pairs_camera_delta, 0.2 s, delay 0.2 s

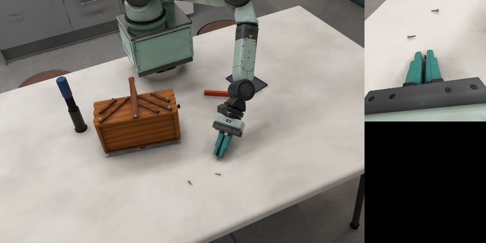R 124 104 1163, -34 93 -9, -88 -29 38, 10. Camera 920, -8 -71 -70

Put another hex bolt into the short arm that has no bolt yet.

position x=-1 y=-5 z=-5 rotation rx=+0.4 ry=+0.4 rz=-0.1 grip=-10
